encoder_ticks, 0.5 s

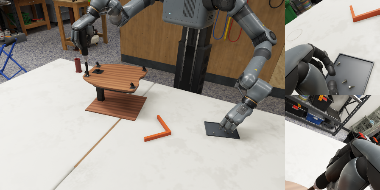R joints 50 29 -34 89 20 -88 54, 706 -141 1102, 7 0 -100, 97 -23 7, 17, tips 9 28 122, 25 63 124, 6 61 124, -14 43 56. L joints -23 48 5 98 71 -45 -16, 405 472 794, -5 -22 -97, -100 9 3, 0, tips 17 -35 107, 25 -58 108, 6 -44 75, -13 -40 66. Torso joints 740. Base. Camera 1197 638 1406, -64 -55 -54, -66 75 2
2617,2378,1664,3066,2273,1046,2667,17,9,28,122,25,63,124,6,61,124,-14,43,56,1791,2594,2103,3161,2851,1533,1871,0,17,-35,107,25,-58,108,6,-44,75,-13,-40,66,740,0,0,2048

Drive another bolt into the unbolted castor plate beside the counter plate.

2613,2378,1663,3065,2270,1050,2668,2,18,62,109,23,44,116,6,45,116,-13,43,56,1791,2594,2103,3161,2852,1533,1870,0,18,-35,107,25,-59,108,6,-44,75,-13,-40,66,740,0,0,2048
